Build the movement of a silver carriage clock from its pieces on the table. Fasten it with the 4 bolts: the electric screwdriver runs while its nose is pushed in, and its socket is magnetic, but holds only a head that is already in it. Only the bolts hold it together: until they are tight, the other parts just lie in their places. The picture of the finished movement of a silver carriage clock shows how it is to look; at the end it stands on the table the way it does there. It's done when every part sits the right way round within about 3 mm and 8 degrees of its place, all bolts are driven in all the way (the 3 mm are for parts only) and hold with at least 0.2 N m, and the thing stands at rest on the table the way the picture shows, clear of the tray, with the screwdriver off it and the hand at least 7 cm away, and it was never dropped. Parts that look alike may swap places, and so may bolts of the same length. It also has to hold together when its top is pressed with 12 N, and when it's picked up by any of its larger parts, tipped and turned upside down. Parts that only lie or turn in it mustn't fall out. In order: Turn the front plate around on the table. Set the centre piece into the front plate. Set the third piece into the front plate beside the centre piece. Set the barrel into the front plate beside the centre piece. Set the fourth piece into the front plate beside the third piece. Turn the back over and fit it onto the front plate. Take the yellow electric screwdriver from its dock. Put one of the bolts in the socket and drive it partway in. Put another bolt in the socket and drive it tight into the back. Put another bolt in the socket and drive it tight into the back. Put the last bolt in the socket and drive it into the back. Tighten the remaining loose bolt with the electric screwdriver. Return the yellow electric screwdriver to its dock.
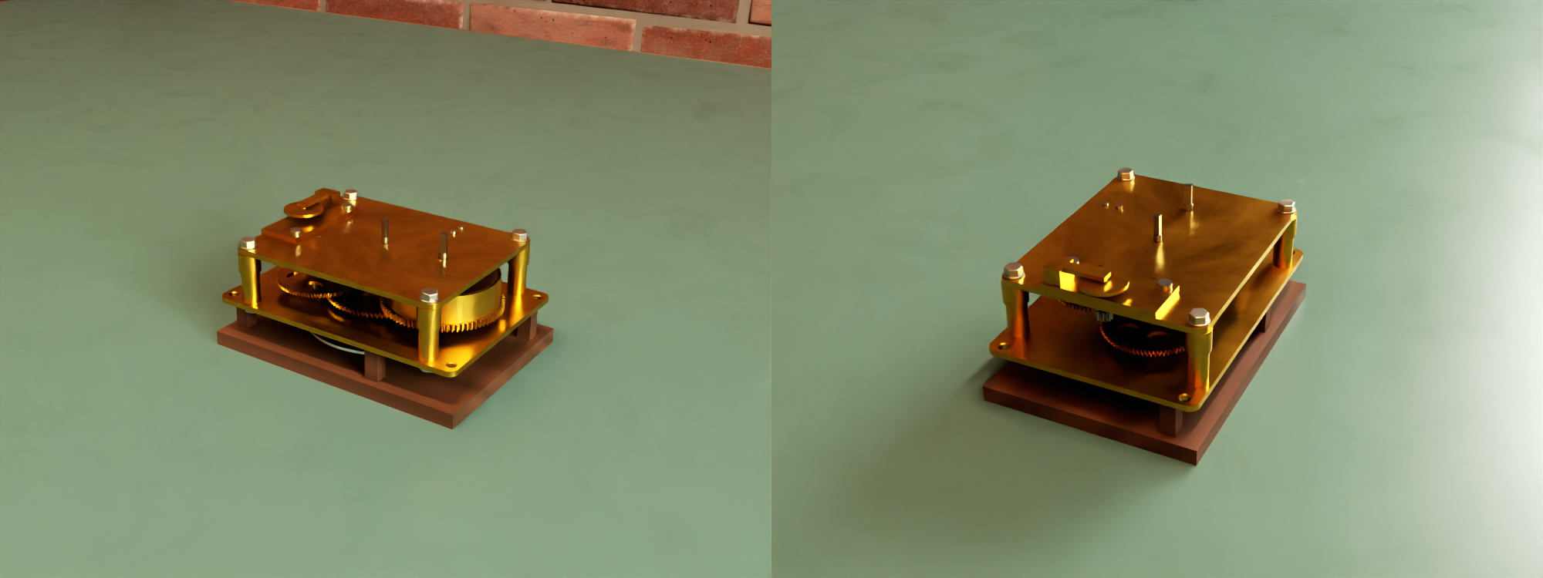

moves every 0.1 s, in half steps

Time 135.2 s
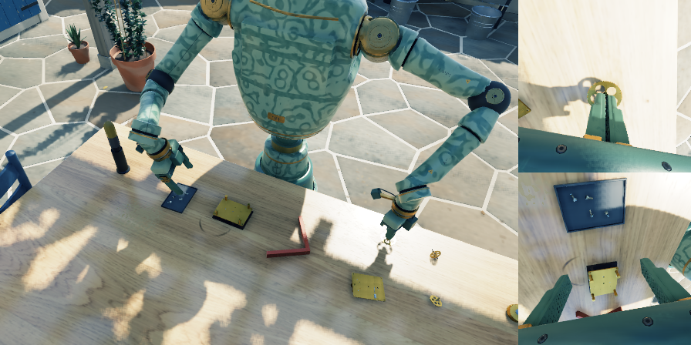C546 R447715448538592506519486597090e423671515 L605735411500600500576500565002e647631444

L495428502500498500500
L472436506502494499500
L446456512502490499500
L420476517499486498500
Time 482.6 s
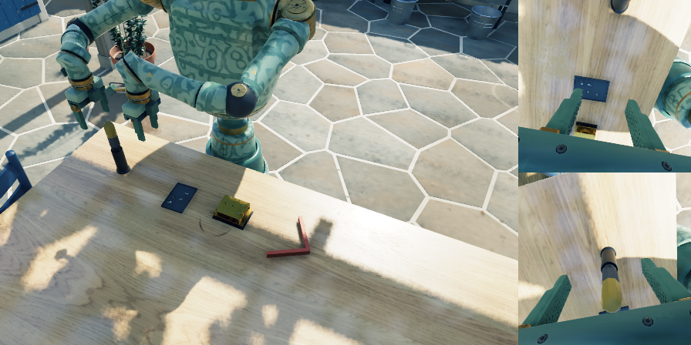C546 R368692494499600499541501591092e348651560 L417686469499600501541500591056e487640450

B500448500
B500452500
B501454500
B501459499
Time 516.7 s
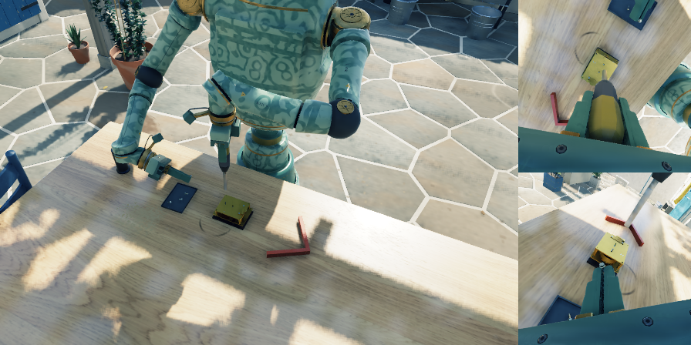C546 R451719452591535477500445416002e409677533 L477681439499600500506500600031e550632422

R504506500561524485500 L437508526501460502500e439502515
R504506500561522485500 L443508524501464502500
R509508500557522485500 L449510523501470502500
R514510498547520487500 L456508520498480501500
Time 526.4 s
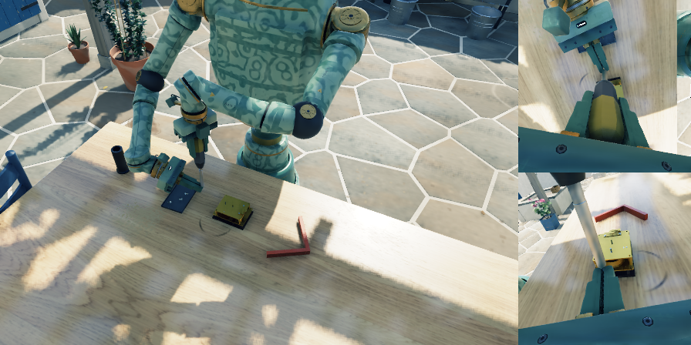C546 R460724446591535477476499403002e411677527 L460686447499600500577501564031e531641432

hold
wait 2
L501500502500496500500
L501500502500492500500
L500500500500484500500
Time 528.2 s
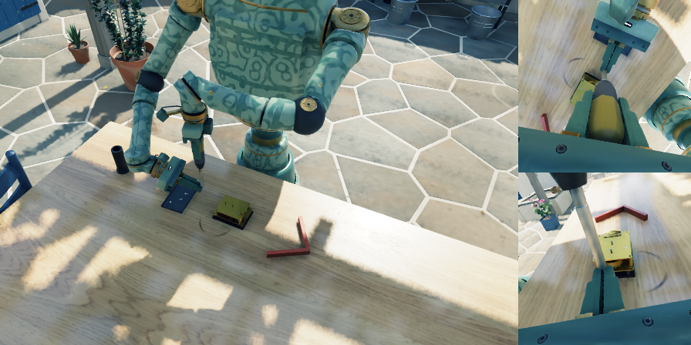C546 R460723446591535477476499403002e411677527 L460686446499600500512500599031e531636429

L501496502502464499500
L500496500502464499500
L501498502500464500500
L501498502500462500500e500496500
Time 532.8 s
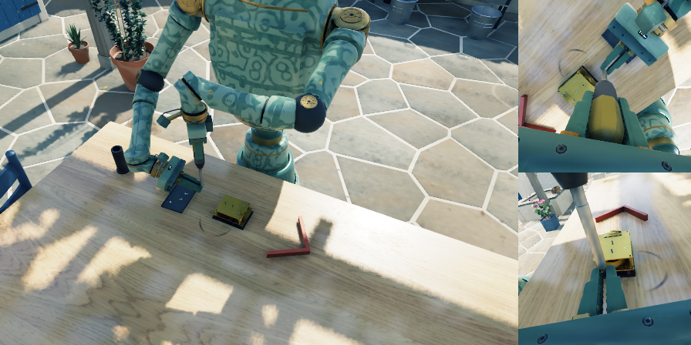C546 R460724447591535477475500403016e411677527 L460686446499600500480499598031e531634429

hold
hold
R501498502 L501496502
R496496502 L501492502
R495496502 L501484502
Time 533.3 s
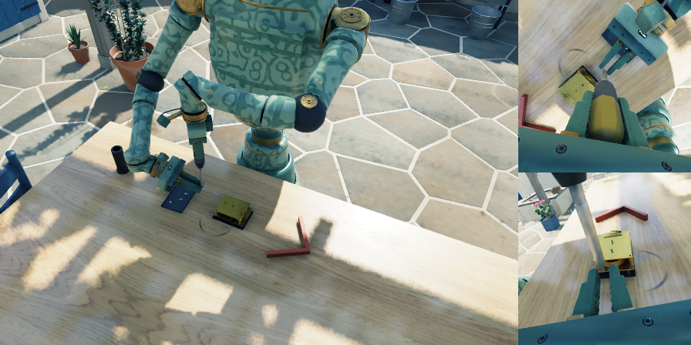C546 R460723447591535477475500403014e411677527 L460686446499600500480499598031e531633429

R496496500501498502500 L504478500
R500496496502498504497 L509476496499504503500
R508494490501496506507 L526484484502512504500
R516494486501494506500 L543496469502520505500
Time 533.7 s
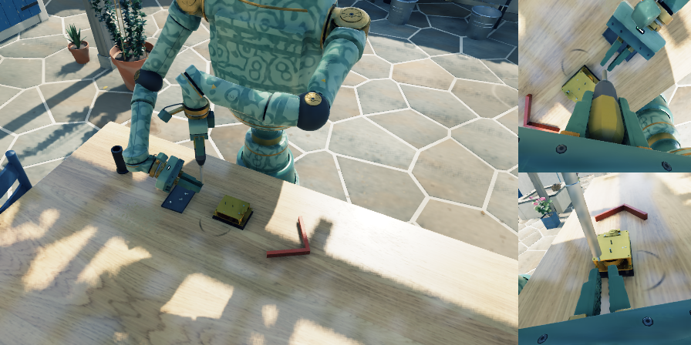C546 R459723446591536478476500403011e411676526 L462682446498600500482499598031e534631427

R519494483501494508500 L558508458503526507500
R520494480501494508500 L566514452501532508500e586538485
R518494481500494509500 L571516453501534508500
R519494483501494508497 L571518453501534508500
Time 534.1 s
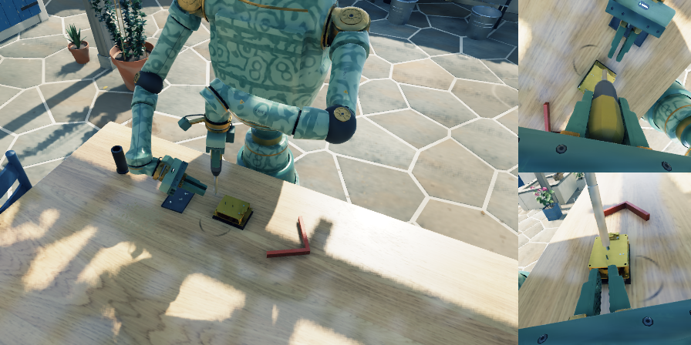C546 R463722442589542483482499402011e412675520 L476685435492600503506497600031e551638424

R520494480501494508505 L570518451501534508500
R518494481501494508500 L568516452500534509500
R518494481501494508500 L567516454498532510500
R519494483501494508494 L561518459500530509500
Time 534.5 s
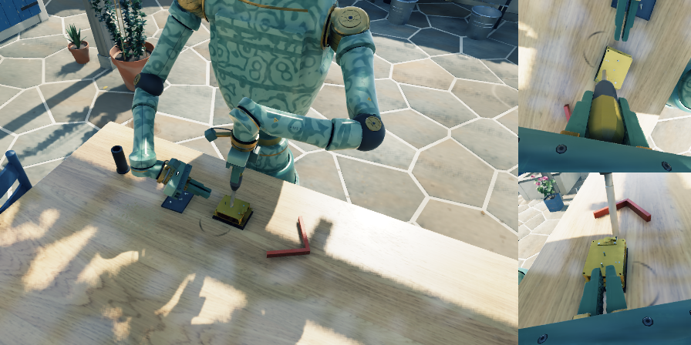C546 R467721438587547487486500401006e414673514 L488688426486599506528498596031e570644425

R520494482499492507500 L546522470499522507500e549526517
R518494481500492509500 L526526484500512504500
R517494484501494508500 L508522494
R514494487501496506500 L502514499500502500500
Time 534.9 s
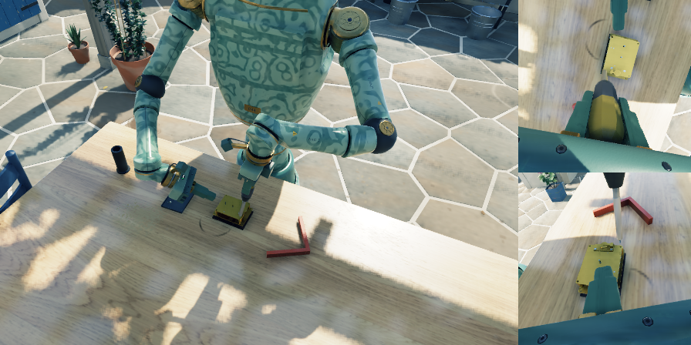C546 R472719433585552492491499400000e416671508 L496694420483598508541500591031e577649428

R511496491502496504500 L501506502
R508496494
L500498500
R502500499
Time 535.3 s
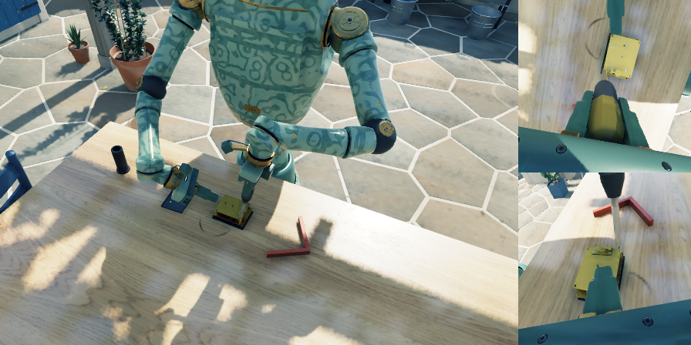C546 R473719432584554494493500400000e418670505 L497696420483598508541500591031e577650428

hold
R500498500
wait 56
L501498502
hold
L499500503
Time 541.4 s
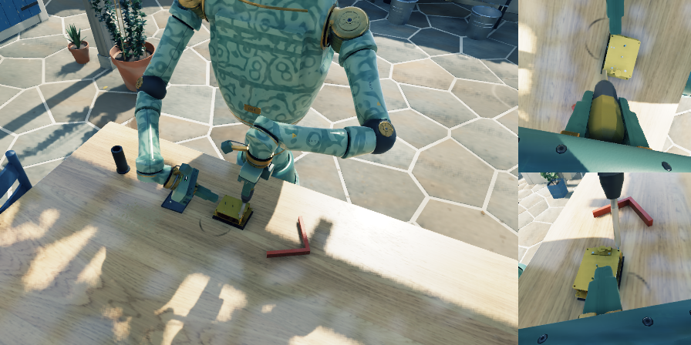C546 R473719432584554494493500400000e418670505 L496696420483598508541500591031e577650428

L499502503
L500504504
L500502504
L501502502
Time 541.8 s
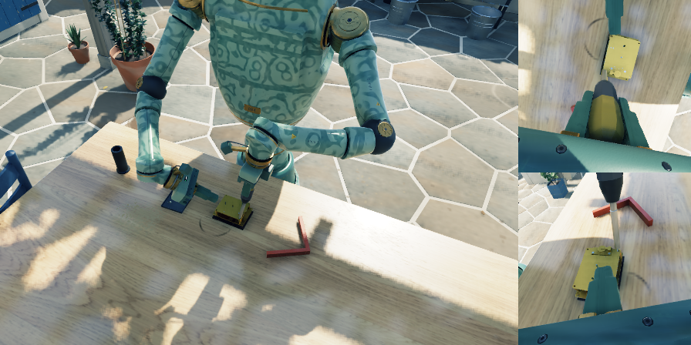C546 R473719432584554494493500400000e418670505 L496697421483598508541500591031e577650429

hold
hold
L502500499
hold
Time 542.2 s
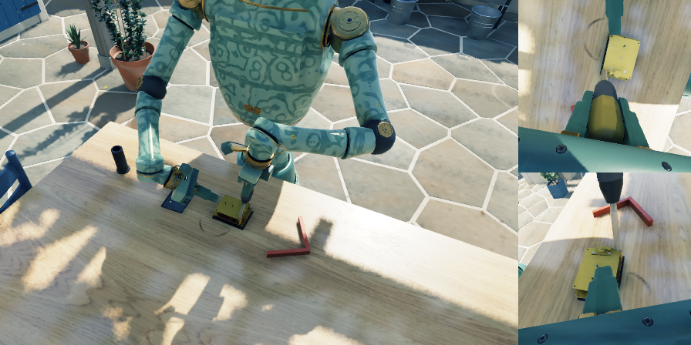C546 R473719432584554494493500400000e418670505 L496697421482598508541500591031e577651429

L504500498497500499500
L500500500
L497498503498500496500
L495496504498500495500
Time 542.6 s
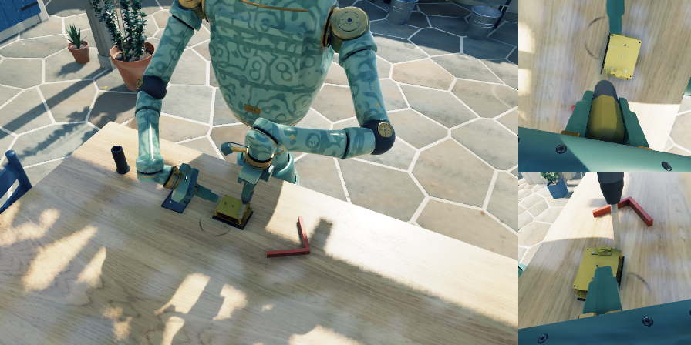C546 R473719432584554494493500400000e418670505 L496697421484598507541500591031e577651429

L493496503497500493500
L491496504497500493500
L491496504497500493500
L492496506498500495500
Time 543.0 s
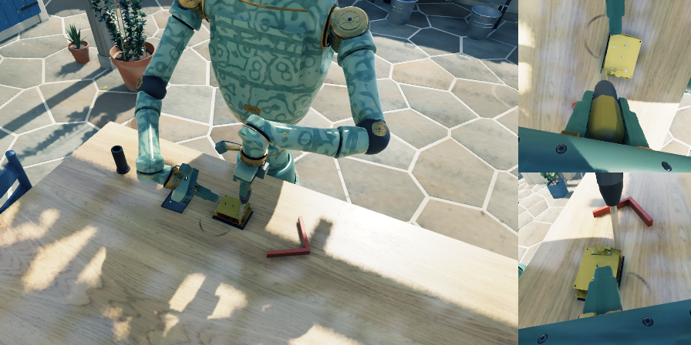C546 R473719432584554494493500400000e418670505 L494697422489599505541500591031e573649427

L492496506496500495500
L490496507495500494500
L489496505497500493500
L491496504498500495500
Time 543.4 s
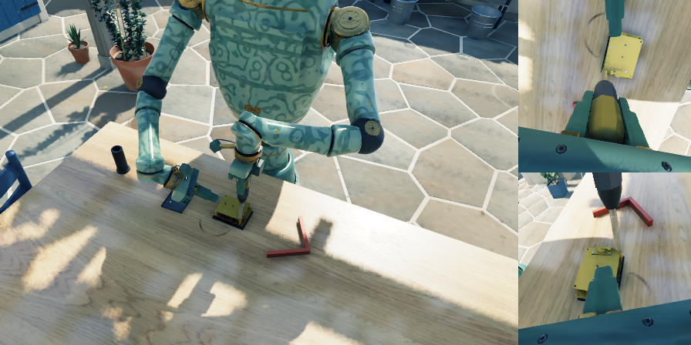C546 R473719432584554494493500400000e418670505 L492697423494600502541500591031e568648426

L491496504498500495500
L492498506498500495500
L491496504498500495500
hold
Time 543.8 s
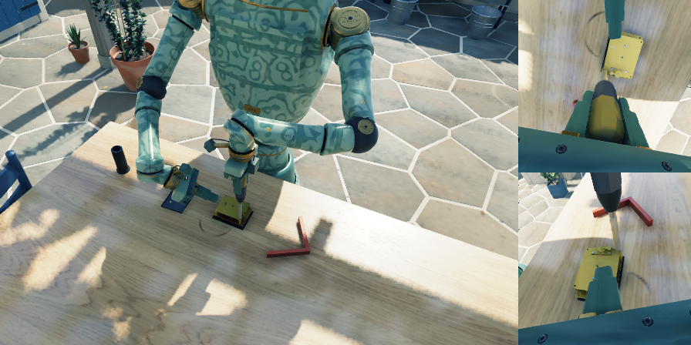C546 R473719432584554494493500400000e418670505 L491697423498600501541500591031e564647426

hold
L501498502
hold
L501498502
L501498502
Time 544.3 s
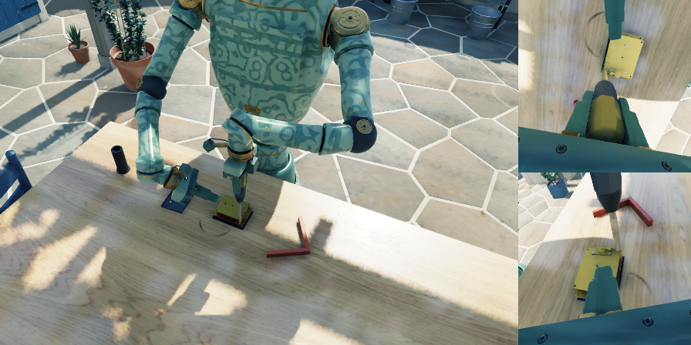C546 R473719432584554494493500400000e418670505 L491697423498600500541500591031e564647426

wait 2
L500498500
L500500500
L501502502
L501504502
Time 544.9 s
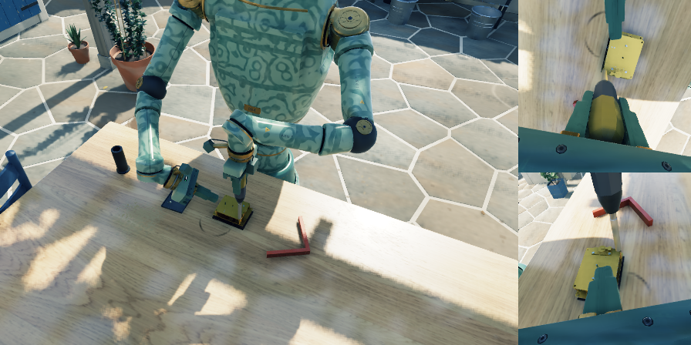C546 R473719432584554494493500400000e418670505 L491698423498600500541500591031e564647426

L501504502
L500498500
L500496500
hold
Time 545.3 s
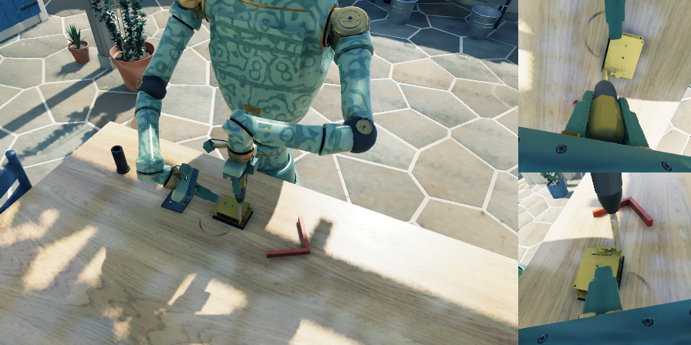C546 R473719432584554494493500400000e418670505 L491698423498600501541500591031e564647426

hold
hold
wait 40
R503500501 L501498502
R507502501 L501500502
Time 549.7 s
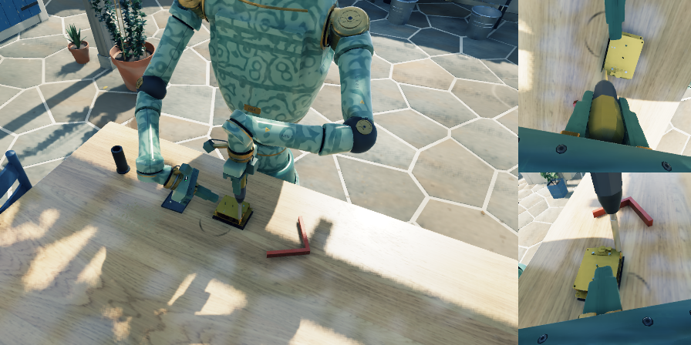C546 R473719432584554494493500400000e418670505 L491698423498600501541500591031e564647426

R513508501 L501502502
R522514499 L501506502
R531520497 L501510502
R540524497
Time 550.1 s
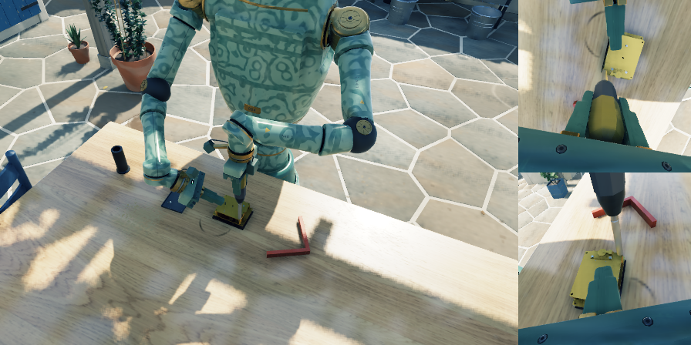C546 R479723431584554494493500400000e421671504 L491698423498600500541501591031e564647426

R543526498 L501508502
R539528498
R529526496
R514522498
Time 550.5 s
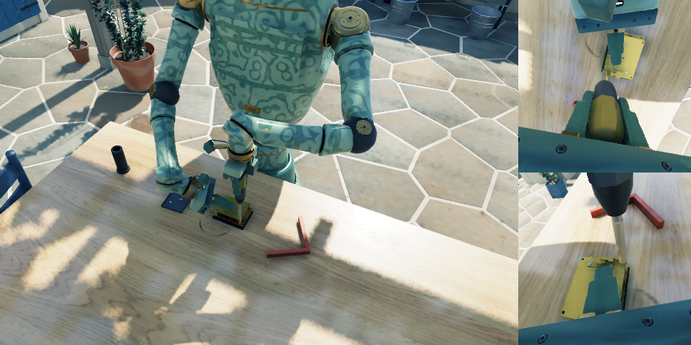C546 R486728431584554494493500400000e428673501 L491699423498600500541501591031e564647426

R504516500
R500510500 L500508500
R500506500
R500504500
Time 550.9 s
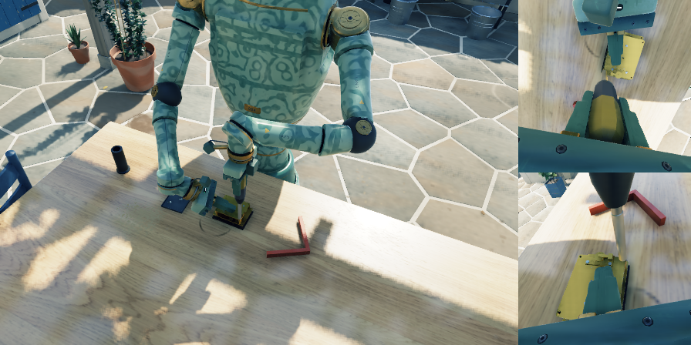C546 R486730431584554494493500400000e430673501 L491699423498600500541500591031e564648426

hold
hold
hold
L501502502
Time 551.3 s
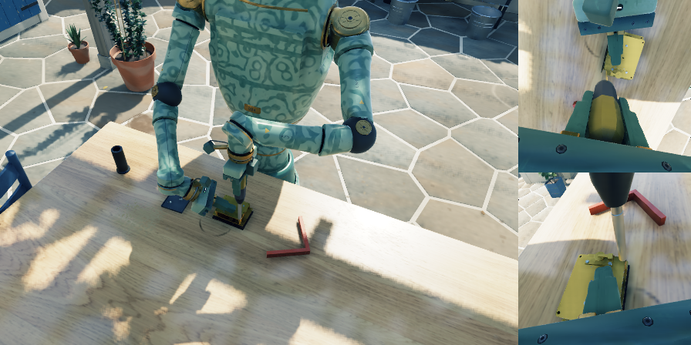C546 R486731431584554494493500400000e430673501 L491699423498600500541500591031e564648426

L501500502
L501498502500500500500
L501498502
hold
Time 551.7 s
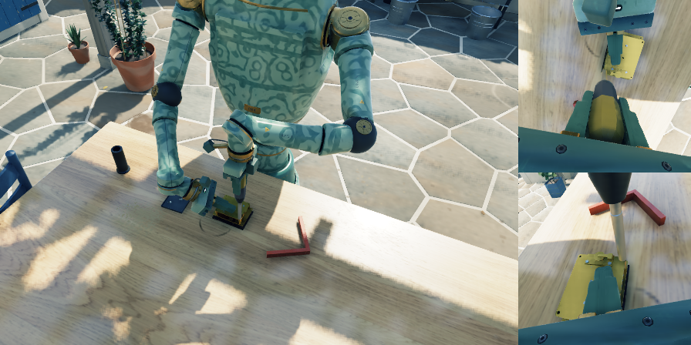C546 R486731431584554494493500400000e430673501 L491698423498600500541501591031e564647426

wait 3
R500502500
hold
hold
L500500500
L500498500
R501504502
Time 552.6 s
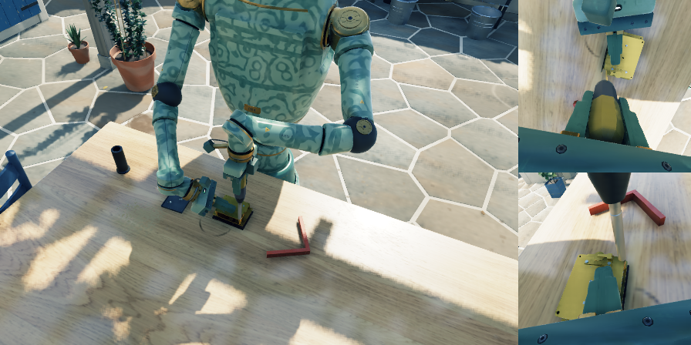C546 R486731430584553494493500400000e431673501 L491698423498600500541501591031e564647426

L501496502
L501492502
L501490502
L500486500
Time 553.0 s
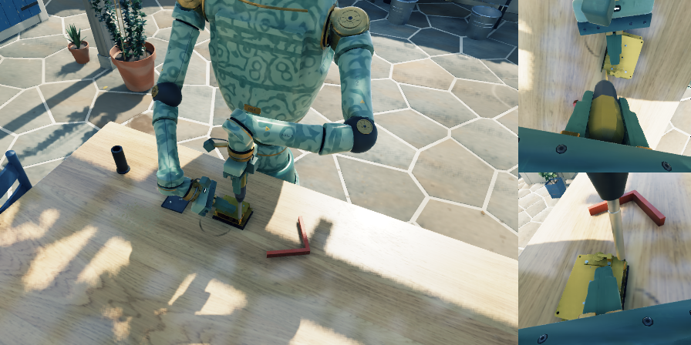C546 R486731430584553494493500400000e431673501 L491697423498600500541500591031e564647426

L500482500
L500474500
L500472500
L500474500
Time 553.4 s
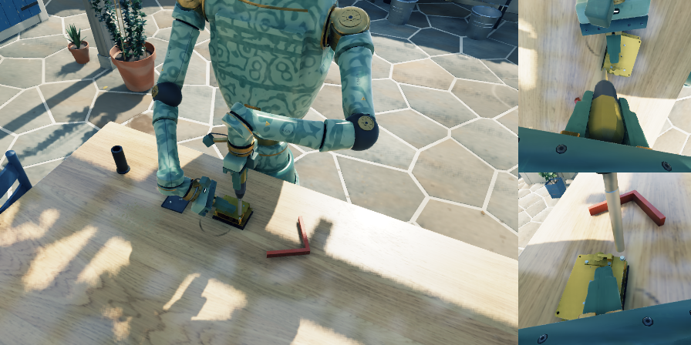C546 R486731430584553494493500400000e431673501 L491692423498600500541500591031e564644424

L501484502
hold
hold
L500496500
hold
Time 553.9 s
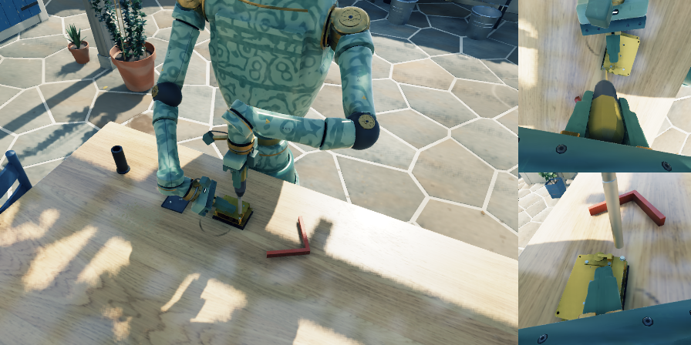C546 R486731430584553494493500400000e431673501 L491691424498600500541500591031e564642424

hold
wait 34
R499502503
R499496503
R495486502
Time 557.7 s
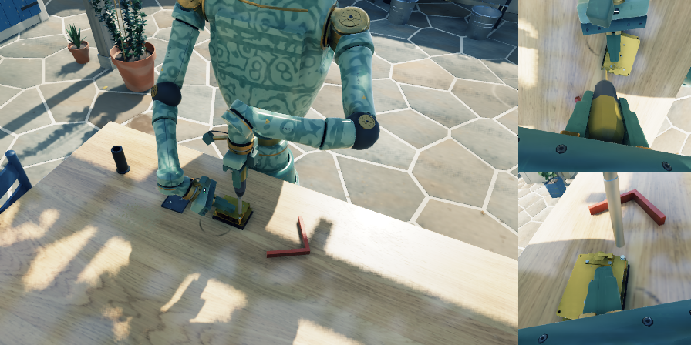C546 R486730431584554494493500400000e430673501 L491691423498600500541500591031e564642424

R481464502
R462446504
R446442507500500504500
R435446512501500513500
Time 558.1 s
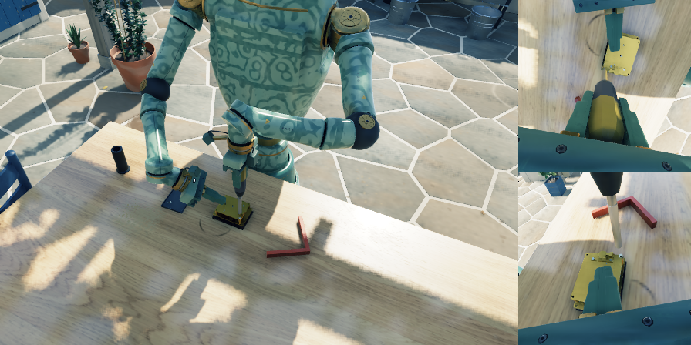C546 R477720432582556494493500400000e421671504 L491691423498600500541500591031e564642424

R428468521503500527500
R424492532506500543514
R421510538506500557507
R419518543507500563500
